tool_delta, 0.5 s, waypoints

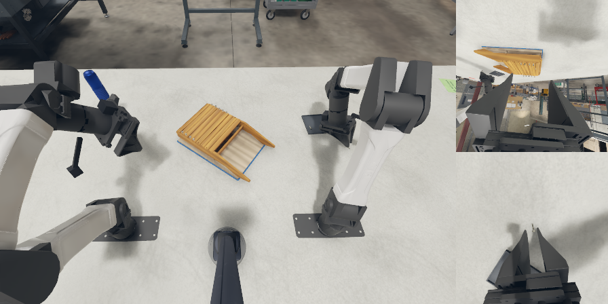R 438 608 439, 29 93 -23, -65 1 -76, 20. L -262 452 332, 47 75 46, -67 -3 74, 70. Camera 1392, 0 84 55, 100 0 0

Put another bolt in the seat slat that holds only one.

R498502509497502498499 L500500500500500500500
